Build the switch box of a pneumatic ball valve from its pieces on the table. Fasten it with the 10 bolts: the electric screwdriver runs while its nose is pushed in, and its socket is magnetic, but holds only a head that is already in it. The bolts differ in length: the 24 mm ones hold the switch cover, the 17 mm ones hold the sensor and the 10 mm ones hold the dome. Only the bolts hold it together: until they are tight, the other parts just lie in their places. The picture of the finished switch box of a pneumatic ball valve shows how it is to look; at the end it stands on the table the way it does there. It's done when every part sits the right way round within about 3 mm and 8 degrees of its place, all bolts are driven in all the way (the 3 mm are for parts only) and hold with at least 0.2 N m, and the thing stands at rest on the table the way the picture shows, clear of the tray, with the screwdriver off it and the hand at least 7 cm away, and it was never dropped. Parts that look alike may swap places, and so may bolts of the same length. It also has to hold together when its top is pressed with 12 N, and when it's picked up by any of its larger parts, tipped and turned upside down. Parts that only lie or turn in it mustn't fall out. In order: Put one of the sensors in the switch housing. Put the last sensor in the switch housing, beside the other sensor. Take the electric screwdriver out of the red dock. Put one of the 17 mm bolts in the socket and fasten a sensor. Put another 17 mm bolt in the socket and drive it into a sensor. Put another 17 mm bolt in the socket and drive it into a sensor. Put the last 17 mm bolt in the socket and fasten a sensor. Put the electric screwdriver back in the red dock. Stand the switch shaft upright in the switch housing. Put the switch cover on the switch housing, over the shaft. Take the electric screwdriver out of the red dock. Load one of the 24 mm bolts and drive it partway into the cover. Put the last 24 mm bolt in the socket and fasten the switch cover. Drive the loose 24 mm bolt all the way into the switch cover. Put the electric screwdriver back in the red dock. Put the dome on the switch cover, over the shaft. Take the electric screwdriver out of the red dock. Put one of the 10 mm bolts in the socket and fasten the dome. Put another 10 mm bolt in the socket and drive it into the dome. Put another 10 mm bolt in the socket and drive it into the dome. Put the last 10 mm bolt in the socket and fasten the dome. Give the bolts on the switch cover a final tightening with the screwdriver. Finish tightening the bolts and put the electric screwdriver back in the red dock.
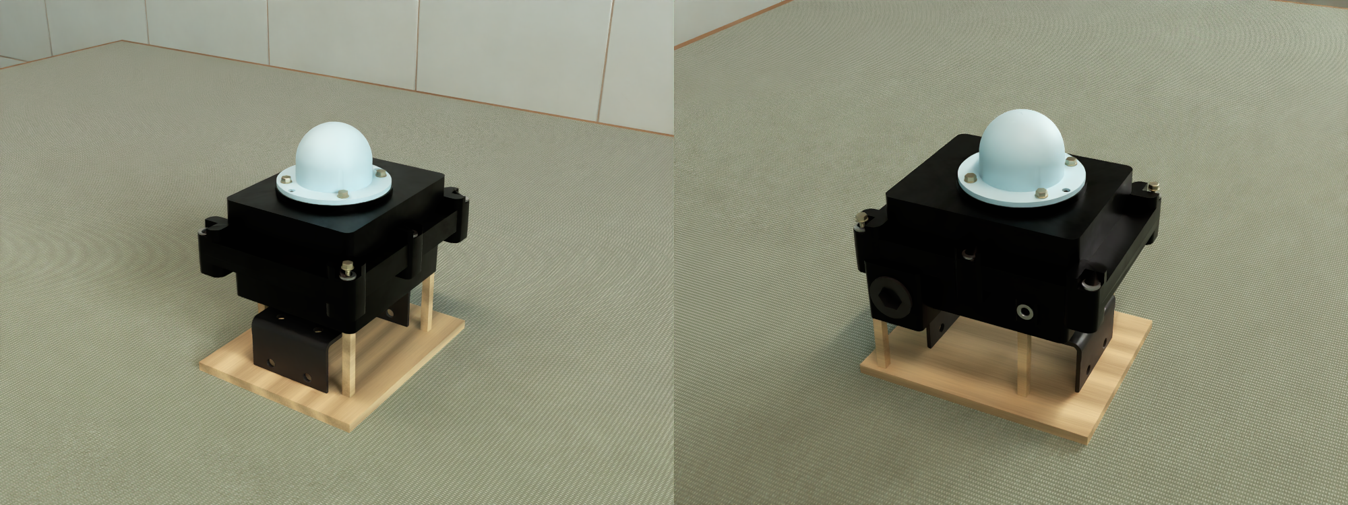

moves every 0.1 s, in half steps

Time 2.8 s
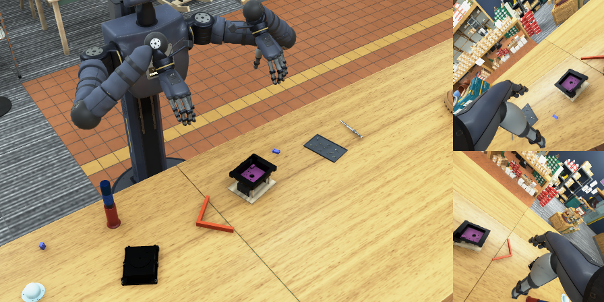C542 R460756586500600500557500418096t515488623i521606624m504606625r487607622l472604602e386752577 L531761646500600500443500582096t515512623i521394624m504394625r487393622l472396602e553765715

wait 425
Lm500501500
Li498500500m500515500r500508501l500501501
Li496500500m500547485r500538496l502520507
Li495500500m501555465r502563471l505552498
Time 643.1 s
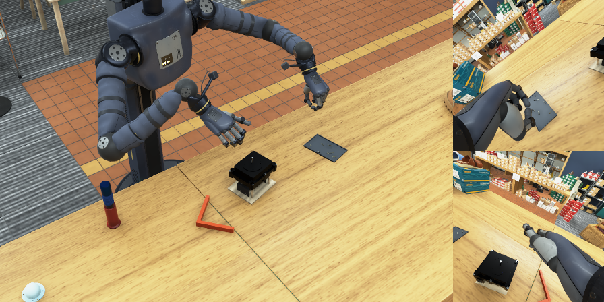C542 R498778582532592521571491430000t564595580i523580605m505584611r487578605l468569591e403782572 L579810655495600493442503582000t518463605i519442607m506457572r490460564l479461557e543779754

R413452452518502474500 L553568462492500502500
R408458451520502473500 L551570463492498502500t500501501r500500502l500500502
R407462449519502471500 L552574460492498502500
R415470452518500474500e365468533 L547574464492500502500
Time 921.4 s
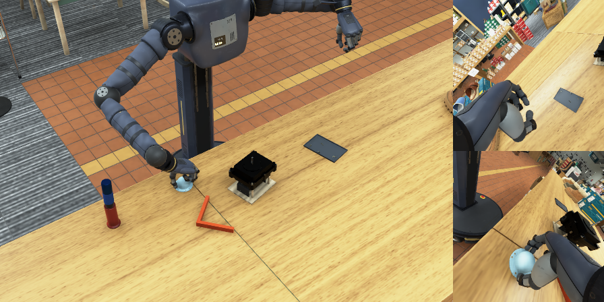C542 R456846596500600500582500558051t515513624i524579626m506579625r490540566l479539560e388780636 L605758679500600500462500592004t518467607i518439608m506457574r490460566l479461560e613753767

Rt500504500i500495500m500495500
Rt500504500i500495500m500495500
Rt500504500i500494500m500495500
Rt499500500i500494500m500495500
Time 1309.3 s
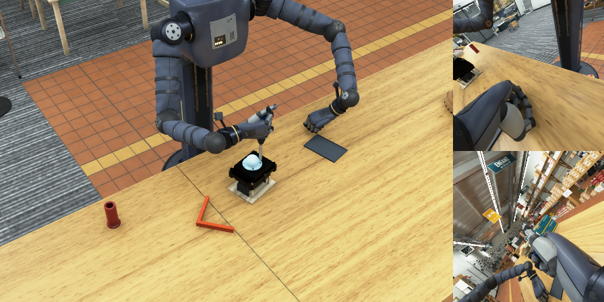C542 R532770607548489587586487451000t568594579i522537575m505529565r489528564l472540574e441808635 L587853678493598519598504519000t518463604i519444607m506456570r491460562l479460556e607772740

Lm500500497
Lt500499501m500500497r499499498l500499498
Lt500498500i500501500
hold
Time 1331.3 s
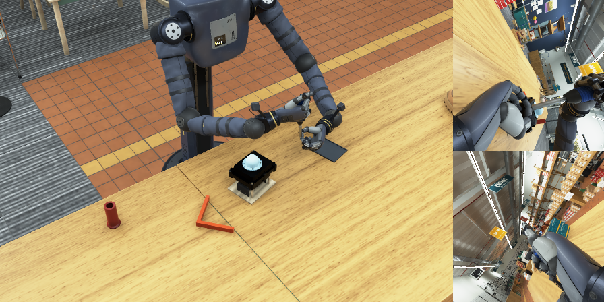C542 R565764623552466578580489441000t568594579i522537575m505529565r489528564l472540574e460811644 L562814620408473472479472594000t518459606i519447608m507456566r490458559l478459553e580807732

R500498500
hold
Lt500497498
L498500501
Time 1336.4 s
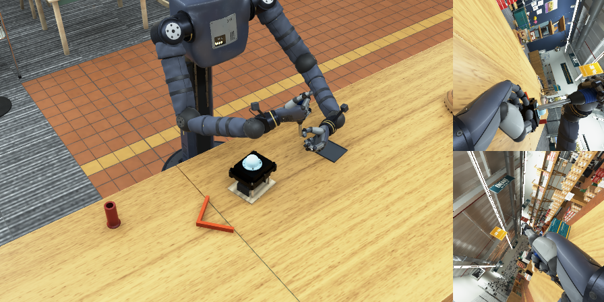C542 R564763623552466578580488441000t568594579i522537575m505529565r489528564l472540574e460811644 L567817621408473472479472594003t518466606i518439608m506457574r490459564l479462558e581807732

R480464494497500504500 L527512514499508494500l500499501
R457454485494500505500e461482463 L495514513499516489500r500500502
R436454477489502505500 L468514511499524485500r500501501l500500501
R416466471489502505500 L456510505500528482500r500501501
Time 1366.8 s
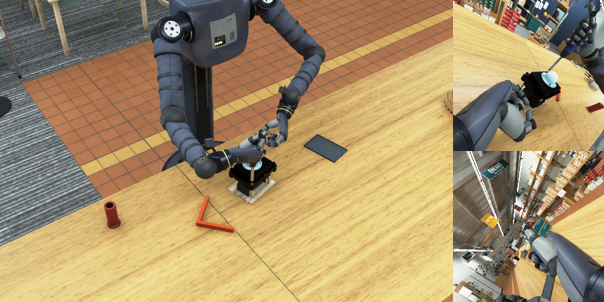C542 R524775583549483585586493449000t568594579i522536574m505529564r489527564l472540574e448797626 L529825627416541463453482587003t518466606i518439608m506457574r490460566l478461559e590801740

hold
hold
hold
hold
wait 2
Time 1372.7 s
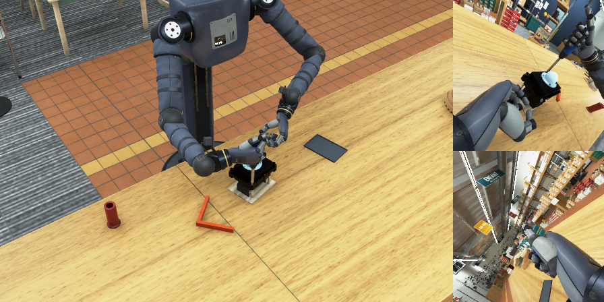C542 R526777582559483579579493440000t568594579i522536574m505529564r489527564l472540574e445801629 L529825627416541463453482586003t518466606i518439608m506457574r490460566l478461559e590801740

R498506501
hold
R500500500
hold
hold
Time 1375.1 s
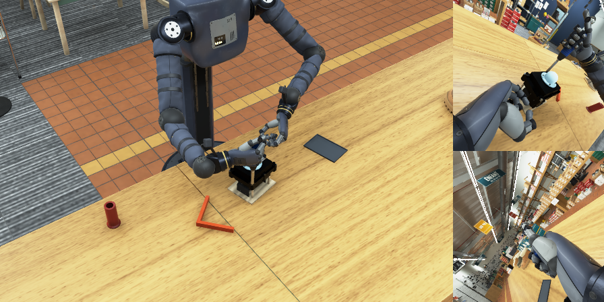C542 R526780582559484579579492440000t568594579i522536574m506529564r489527564l472540574e445801629 L529825628416541463453482587003t518466606i518439608m506457574r490460566l478461559e590801740

R504524503
hold
R504518498
Ri500500495l500500497
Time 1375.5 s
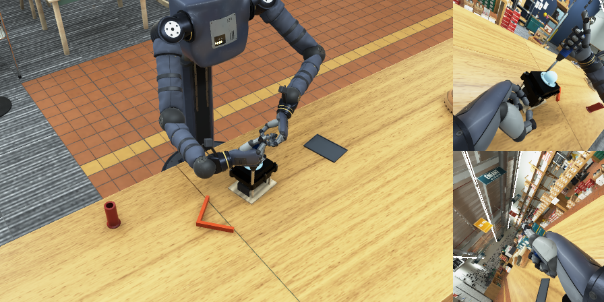C542 R527780583558486580580492440000t569593579i522536574m506529564r489527563l472539574e446801629 L529825628416541463453482587003t518466606i518439608m506457574r490460566l478461559e590801740

R501518497
hold
hold
hold
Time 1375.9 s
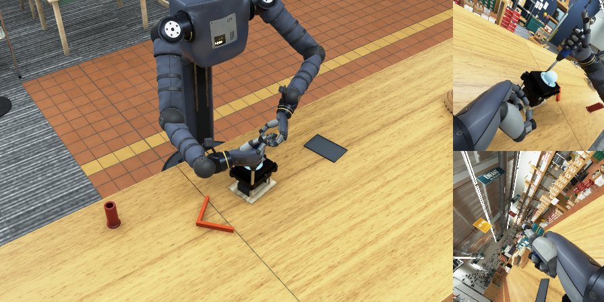C542 R527781583559486580580492440000t569593579i522536574m506529564r489527563l472539574e446801629 L529825628416541463453482587003t518466606i518439608m506457574r490460566l478461559e590801740

hold
R500518496e515512513
R500520496
R496520497505492497500
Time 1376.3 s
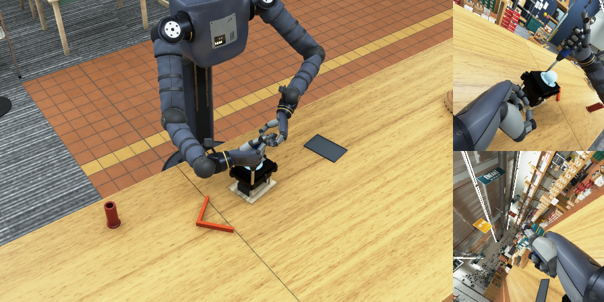C542 R526781583558486580580492441000t569593579i522536574m506529564r489527563l472539574e447802630 L529825628416541463453482587003t518466606i518439608m506457574r490460566l478461559e590802740

R492520497505482497500
R493520499505482497500
R495518498506488499500
R498518496504494500500
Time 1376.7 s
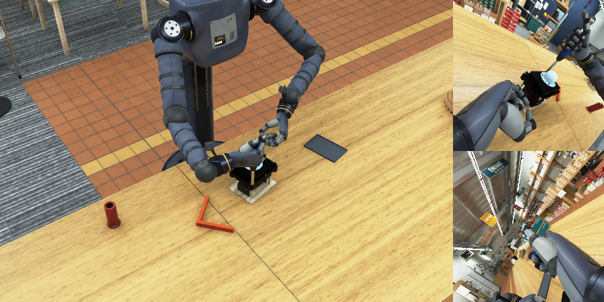C542 R525780583549485586586492449000t569593579i522536574m506529564r489527564l472539574e450798627 L529825628416541463453482587003t518466606i518439608m506457574r490460566l478461559e590801740

hold
R500514496
R499506494
R499490494
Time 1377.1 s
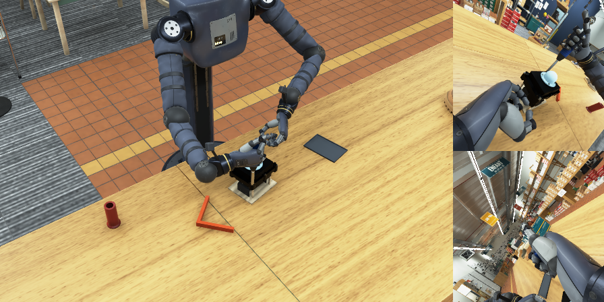C542 R525780583549485586586492450000t569593579i522536574m506529564r489527564l472539574e450797626 L529825628416541463453482587003t518466606i518439608m506457574r490460566l478461559e590802740

R499476494
R498474496
R496470502
hold
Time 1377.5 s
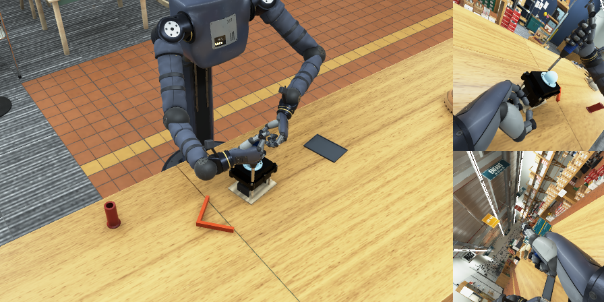C542 R524775582549483586586492449000t568594579i521536574m505529564r489527564l472539574e450797626 L529825627416541463453482587003t518466606i518439608m506457574r490460566l478461559e590801740

R500496504
hold
hold
hold
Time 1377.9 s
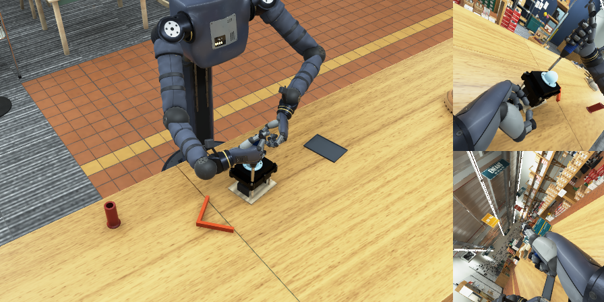C542 R525775582549483586586493449000t568594579i521536574m505529564r489527564l472539574e450797626 L529825627416541463453482586003t518466606i518439608m506457574r490460566l478461559e590801740

hold
hold
hold
hold
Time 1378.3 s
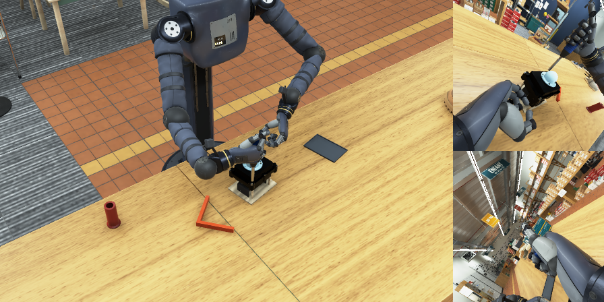C542 R525775582549483586586493450000t568594579i521536574m505529564r489527564l472539574e450797626 L529825627416541463453482586003t518466606i518439608m506457574r490460566l478461559e590801740

hold
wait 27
R499492503
R500478504
R500462513497500499500
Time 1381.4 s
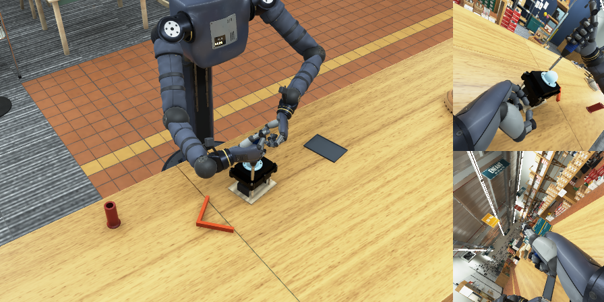C542 R525773583549483586586493450000t568594579i521536574m505529564r489527563l472539574e450797626 L529825627416541463453482586003t518466606i518439608m506457574r490460566l478461559e590801740

R501448535494502501500
R502446556494504501500
R505454575493504499500e468536531
R505466586491502500500
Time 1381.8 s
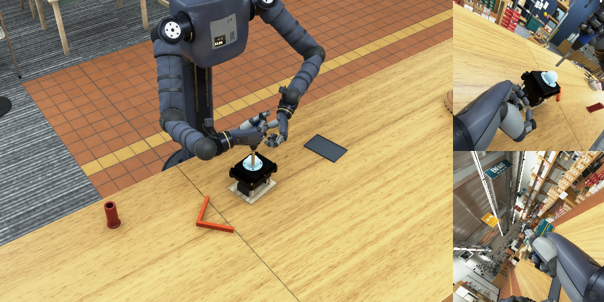C542 R525763594551486585585490448000t568594579i521536574m505529564r489527563l472539574e445803631 L529825627416541463453482587003t518466606i518439608m506457574r490460566l478461559e590801740

R508482591491502500500
R510496592491504500500
R508510591491504500500
R504522589490504498500
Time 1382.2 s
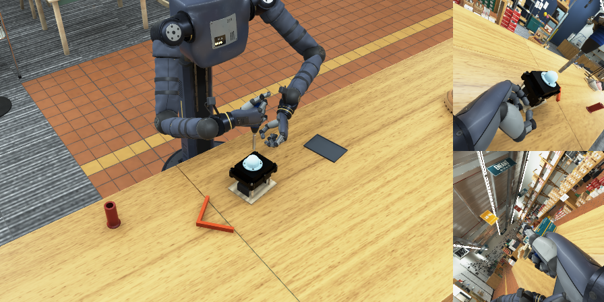C542 R527762614553492584583487446000t568594579i521536574m505529564r489527563l472539574e439811640 L529825627416541463453482587003t518466606i518439608m506457574r490460566l478461559e590801740

R504536584490502498500
R504546573491502500500
R503554558492502502500
R503556539494502501500
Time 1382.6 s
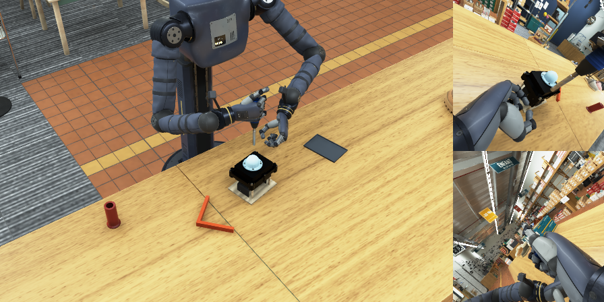C542 R528772630555497584582483445000t568594579i521536574m505529564r489527563l472539574e434819653 L529825627416541463453482587003t518466606i518439608m506457574r490460566l478461559e590801740

R502544519
R501528506
R500514500
hold
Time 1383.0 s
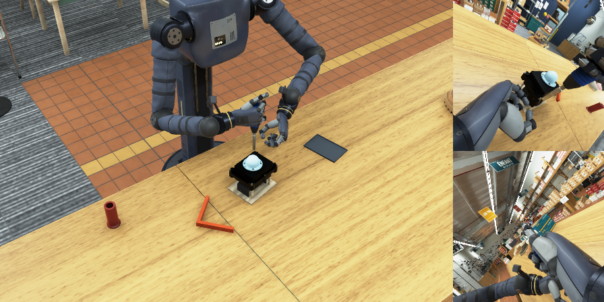C542 R528780632555497583582482445000t568594579i521536574m505529564r489527563l472539574e433821658 L529825627416541463453482586003t518466606i518439608m506457574r490460566l478461559e590801740

hold
hold
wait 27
R502498499
R505500496
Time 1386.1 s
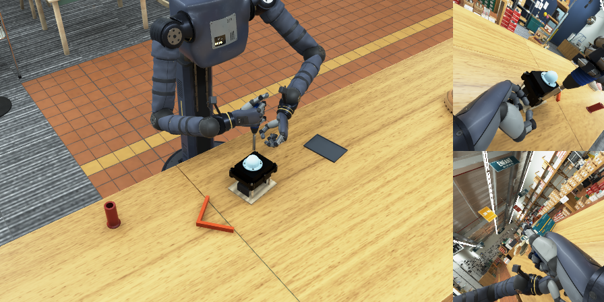C542 R528779632555497583582482445000t568594579i521536574m505529564r489527563l472539574e433821657 L529825627416541463453482586003t518466606i518439608m506457574r490460566l478461559e590801740

R505500496
hold
hold
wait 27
R501500502
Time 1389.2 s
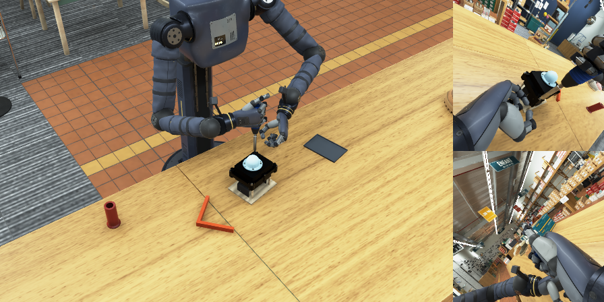C542 R529780631555497583582482445000t568594579i521536574m505529564r489527563l472539574e434821657 L529825627416541463453482586003t518466606i518439608m506457574r490460566l478461559e590801740

R501504502
R503506501
hold
R500500500
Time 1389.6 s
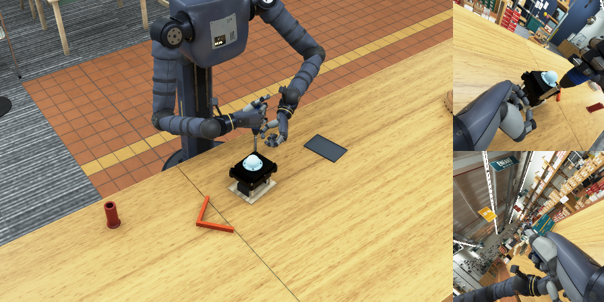C542 R529781631555497583582482445000t568594579i521536574m505529564r489527563l472539574e434821657 L529825627416541463453482586003t518466606i518439608m506457574r490460566l478461559e590801740

hold
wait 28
R501500502
R501508502
R500516504
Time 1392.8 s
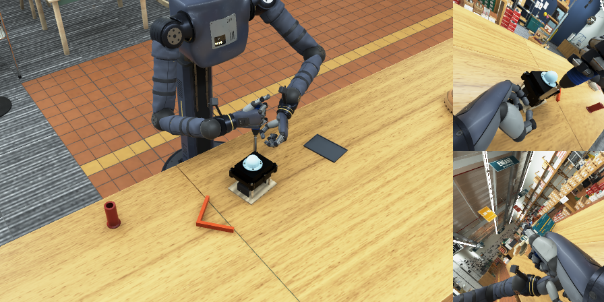C542 R529781631555498583582482445000t568594579i521536574m505529564r489527563l472539574e434821657 L529825627416541463453482586003t518466606i518439608m506457574r490460566l478461559e590801740

R503522505
R504520503
R503514501i500500495
R503516501r500502495
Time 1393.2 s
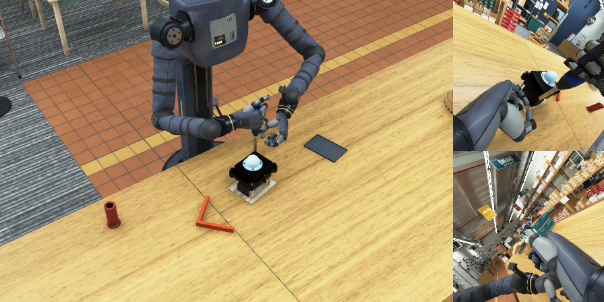C542 R530783632555500583582481446000t569593579i522536574m506529564r489527563l472539574e434821658 L529825628416541463453482587003t518466606i518439608m506457574r490460566l478461559e590801740

hold
R502514499
hold
hold
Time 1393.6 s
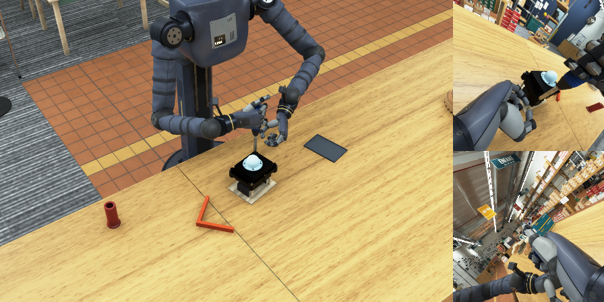C542 R530783633555501583582481446000t569593579i522536574m506529564r489527563l472539574e433822658 L529825628416541463453482587003t518466606i518439608m506457574r490460566l478461559e590801740

hold
hold
hold
hold
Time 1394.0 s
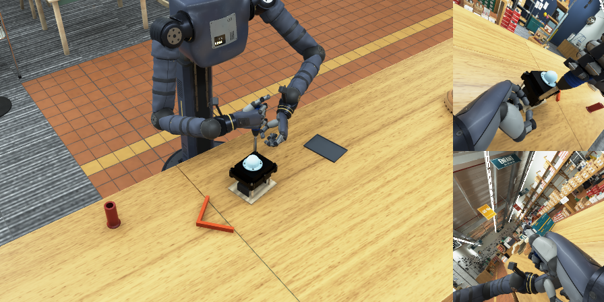C542 R530783633555501583582481446000t569593579i522536574m506529564r489527563l472539574e433822658 L529825628416541463453482587003t518466606i518439608m506457574r490460566l478461559e590801740

R498514496507492501500
R494514496507484501500
R494514496507482501500l500499497
R496514495507486501500
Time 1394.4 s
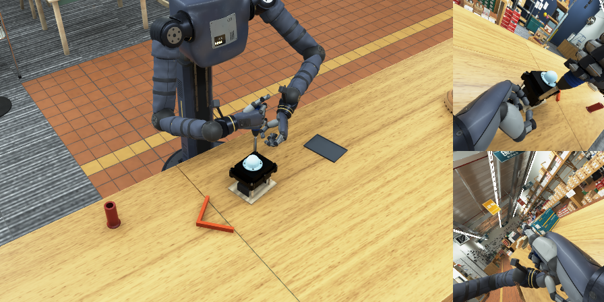C542 R528783633547501588587482454000t569593579i522536574m506529564r489527563l472539574e434820655 L529825628416541463453482587003t518466606i518439608m506457574r490460566l478461559e590801740

R498514496507492501500
hold
R499512494
R498508492
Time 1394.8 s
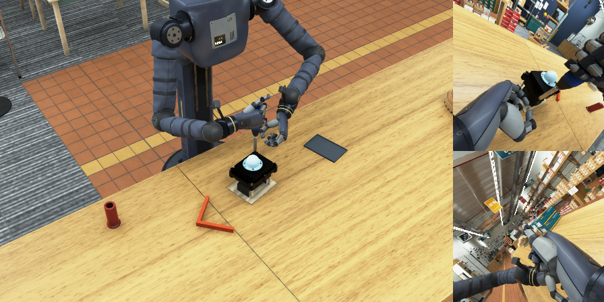C542 R528783633545501589588483456000t569593579i522536574m506529564r489527563l472539574e435820653 L529825628416541463453482587003t518466606i518439608m506457574r490460566l478461559e590801740

R498494492
R499476494
R498472496l500500496
R497474499
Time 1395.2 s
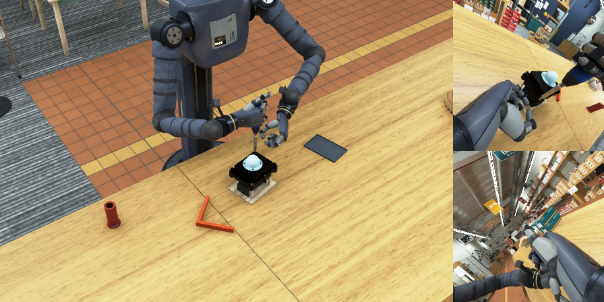C542 R528779632545498589588484456000t568594579i521536574m505529564r489527563l472539574e435819652 L529825627416541463453482586003t518466606i518439608m506457574r490460566l478461559e590801740

R498484501
hold
hold
hold
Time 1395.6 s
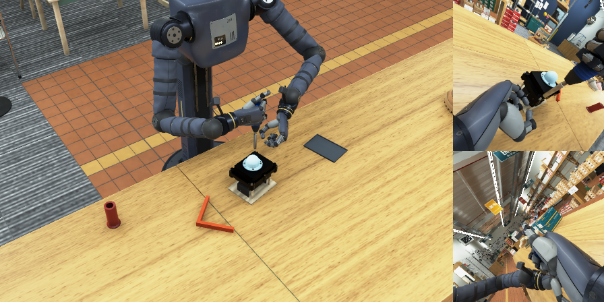C542 R528777632545498589588484456000t568594579i521536574m505529564r489527563l473539574e435819651 L529825627416541463453482586003t518466606i518439608m506457574r490460566l478461559e590801740

R501500502
hold
hold
hold
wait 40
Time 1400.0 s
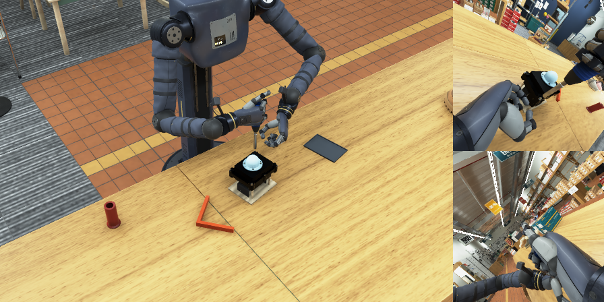C542 R528777632545498589588484456000t568594579i521536574m505529564r489527563l473539574e435819651 L529825627416541463453482586003t518466606i518439608m506457574r490460566l478461559e590801740

R498498501498496501500
R496498502498490501500
R494498501498486501500
R492498502498482501500
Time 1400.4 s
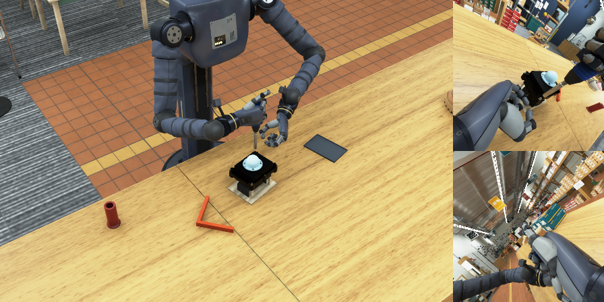C542 R527777632537498593591484463000t568594579i521536574m505529564r489527563l473539574e436818649 L529825627416541463453482586003t518466606i518439608m506457574r490460566l478461559e590801740

R492498502499480503500
R493500503499480503500
R491500504496480502500
R491500504496478502500
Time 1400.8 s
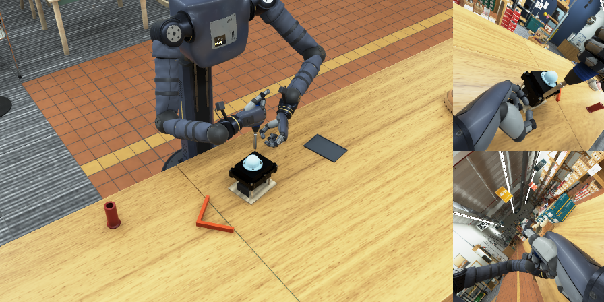C542 R524778633523499597596485477000t568594579i521536574m505529564r489527563l473539574e439815645 L529825627416541463453482586003t518466606i518439608m506457574r490460566l478461559e590801740

R490498502499478503500
R492496502499480503500
R493500503498482501500
R495508504498486501500
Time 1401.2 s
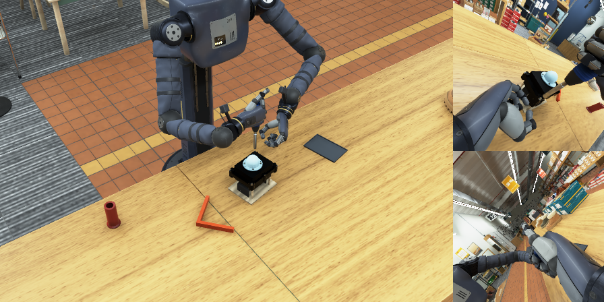C542 R522778634508499600599486491000t568594579i521536574m505529564r489527563l473539574e442812641 L529825627416541463453482586003t518466606i518439608m506457574r490460566l478461559e590801740

R497512504498492501500
hold
R498500501
hold
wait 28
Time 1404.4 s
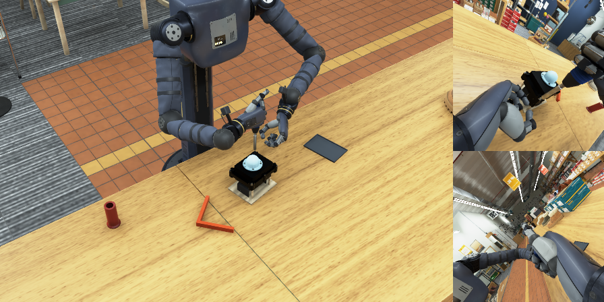C542 R522779634506499600599486494000t568594579i521536574m505529564r489527563l473539574e443812640 L529825627416541463453482586003t518466606i518439608m506457574r490460566l478461559e590801740

R500502500
R502506499
R502508499
R502506499
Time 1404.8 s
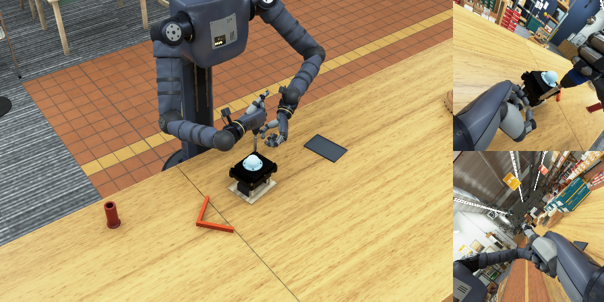C542 R522781633506499600599486494000t568594579i521536574m505529564r489527563l473539574e443812641 L529825627416541463453482586003t518466606i518439608m506457574r490460566l478461559e590801740

R500504500
hold
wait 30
R500506500
R499512503
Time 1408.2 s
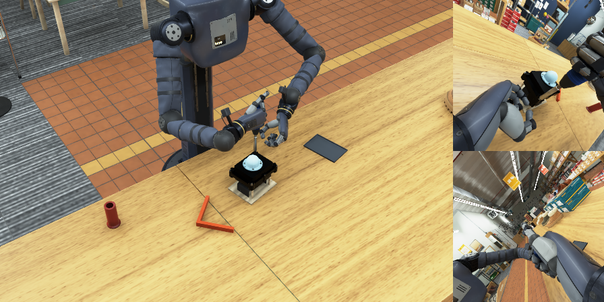C542 R522781634506500600599486494000t568594579i521536574m505529564r489527563l473539574e443812641 L529825627416541463453482586003t518466606i518439608m506457574r490460566l478461559e590801740

R500514504
R500512504
R501510502
R501512502
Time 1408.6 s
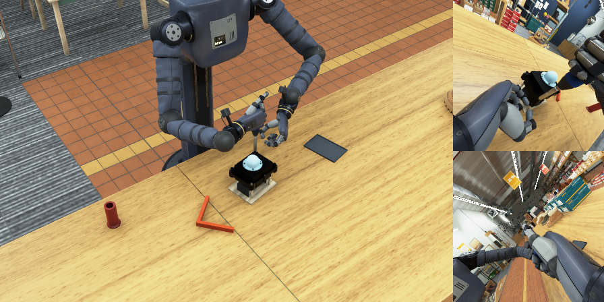C542 R522783634506501600599486495000t568594579i521536574m506528564r489527563l473539573e443812641 L529825627416541463453482587003t518466606i518439608m506457574r490460566l478461559e590801740

Ri500500495r499502495l500500497
hold
R502510499
hold
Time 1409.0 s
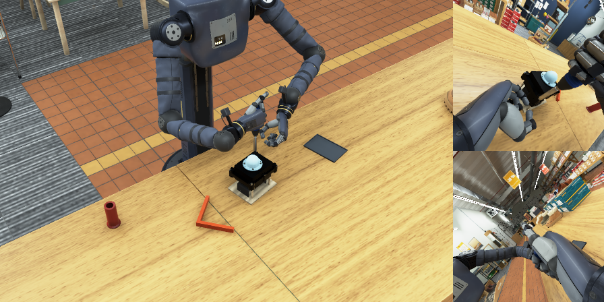C542 R522783635506502600599486494000t568593579i521536574m506529564r489527563l473539574e443812641 L529825628416541463453482587003t518466606i518439608m506457574r490460566l478461559e590801740

hold
hold
hold
R501512497
